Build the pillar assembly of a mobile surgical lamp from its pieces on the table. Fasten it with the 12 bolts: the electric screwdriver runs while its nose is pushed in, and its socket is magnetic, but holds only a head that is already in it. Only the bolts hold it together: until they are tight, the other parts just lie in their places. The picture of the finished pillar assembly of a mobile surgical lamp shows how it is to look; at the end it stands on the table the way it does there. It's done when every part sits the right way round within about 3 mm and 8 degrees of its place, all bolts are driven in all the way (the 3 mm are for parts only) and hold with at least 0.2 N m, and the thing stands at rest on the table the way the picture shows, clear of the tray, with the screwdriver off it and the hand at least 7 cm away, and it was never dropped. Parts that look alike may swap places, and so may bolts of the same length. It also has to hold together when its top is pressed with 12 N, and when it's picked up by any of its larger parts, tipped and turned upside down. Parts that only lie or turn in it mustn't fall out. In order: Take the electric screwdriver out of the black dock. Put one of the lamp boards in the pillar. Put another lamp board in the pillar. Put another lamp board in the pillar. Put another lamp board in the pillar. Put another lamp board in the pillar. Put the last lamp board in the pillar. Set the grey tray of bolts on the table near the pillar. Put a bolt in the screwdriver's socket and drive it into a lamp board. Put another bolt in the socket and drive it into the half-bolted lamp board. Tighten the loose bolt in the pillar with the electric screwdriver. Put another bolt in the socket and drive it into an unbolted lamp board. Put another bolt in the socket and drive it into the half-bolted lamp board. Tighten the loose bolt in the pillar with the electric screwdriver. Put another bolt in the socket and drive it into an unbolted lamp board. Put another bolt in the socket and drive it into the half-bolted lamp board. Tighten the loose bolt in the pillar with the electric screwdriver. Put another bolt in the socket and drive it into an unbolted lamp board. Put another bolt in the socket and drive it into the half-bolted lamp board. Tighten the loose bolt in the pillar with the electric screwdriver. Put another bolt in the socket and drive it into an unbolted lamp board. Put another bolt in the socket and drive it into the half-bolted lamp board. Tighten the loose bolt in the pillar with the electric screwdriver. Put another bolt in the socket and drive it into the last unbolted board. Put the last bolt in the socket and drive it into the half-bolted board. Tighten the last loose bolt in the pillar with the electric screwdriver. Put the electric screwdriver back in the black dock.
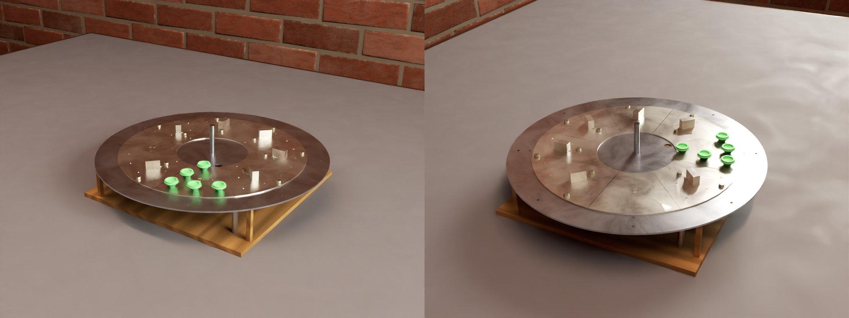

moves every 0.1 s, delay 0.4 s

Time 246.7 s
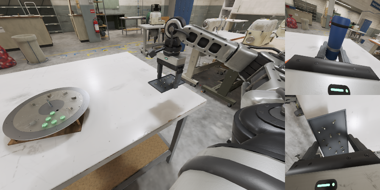C538 R527571360500600499444501583096e585538324 L390534298476501597597499525034e383524176 E460538

R483497501501497500500 L492500485500497500500 B500500488
R482497501500496500500 L491499485500496500500
R483496500500496500500 L492498485500496500500
R487496500 L494499488
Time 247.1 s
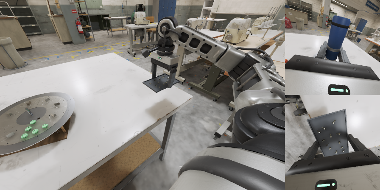C538 R520571361500600500440500580096e579540328 L386534292471501596596499529034e385526170 E460538

R493497500500499500500 L497499493500499500500
R497497500 L498499497500499500500e501497498
hold
R500497499
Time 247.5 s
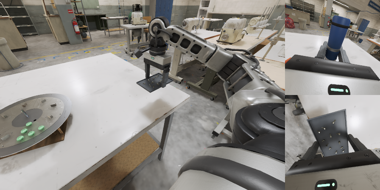C538 R513571362500600500437500577096e574542331 L383534287467501594594499533034e387528164 E460538

hold
hold
hold
hold
